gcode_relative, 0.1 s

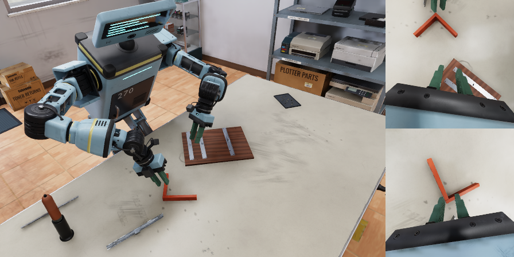R 580 -254 73, 27 24 -93, 77 53 36, 25. L 551 -31 133, -1 -46 -89, -96 24 -12, 30. Base. Camera 1196 -687 851, -57 57 -59, 73 68 -5

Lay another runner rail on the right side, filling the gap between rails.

T1 G91 G1 X5.7 Y-13.1 Z-1.9 A-0.3 B3.7 C-4.3 S25.0
